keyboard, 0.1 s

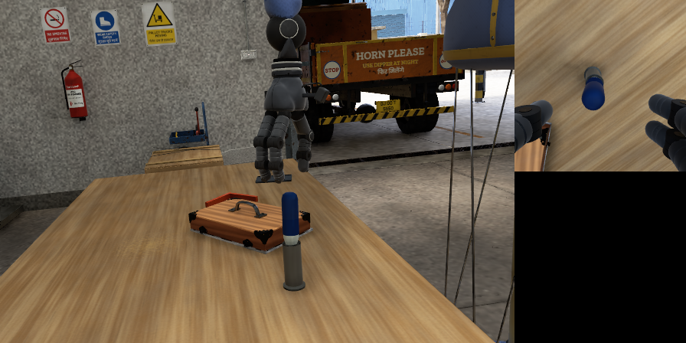R 47 200 884, -5 100 -8, -56 -9 -82, 99, tips 0 -62 177, 15 60 178, -15 61 178. Base. Camera 1222, -2 23 97, 100 8 0

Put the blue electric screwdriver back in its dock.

esc
